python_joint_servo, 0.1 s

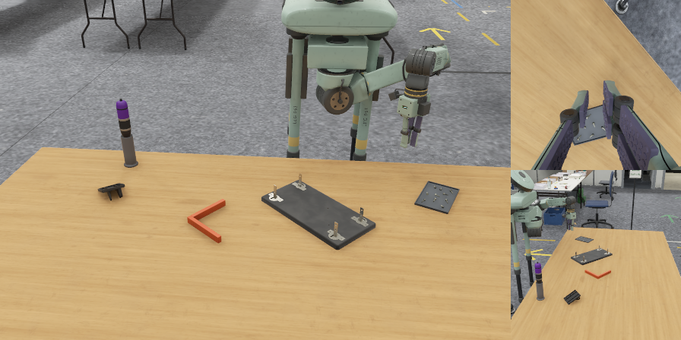R joints -107 106 63 125 -119 -101 -69, 489 214 137, 0 0 -100, -69 72 0, 18. Torso joints 521. Base. Camera 1841 -113 788, -86 -9 -50, -10 99 -1
arm.servo_j([-1.859, 1.855, 1.099, 2.180, -2.083, -1.766, -1.205])
arm.gripper.move(0.018)
torso.move(0.521)
base.move(0.000, 0.000, 0.000)

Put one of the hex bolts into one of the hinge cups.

arm.servo_j([-1.853, 1.853, 1.108, 2.168, -2.074, -1.766, -1.197])
arm.gripper.move(0.058)
